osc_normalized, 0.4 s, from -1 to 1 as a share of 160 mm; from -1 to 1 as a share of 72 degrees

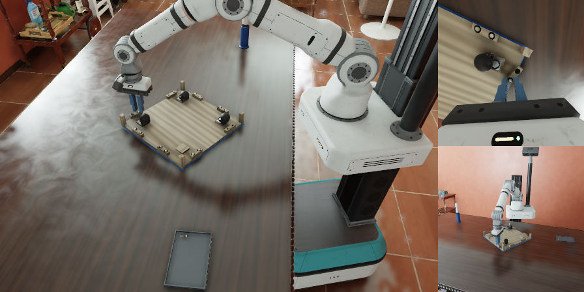R 726 -191 40, 0 0 -100, 92 -39 0, 14. Base. Camera 612 829 776, -13 -72 -68, -99 17 0

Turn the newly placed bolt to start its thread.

[-0.005, 0.001, -0.020, 0.000, 0.000, 0.000, 0.75, 0.000, 0.000, 0.000]
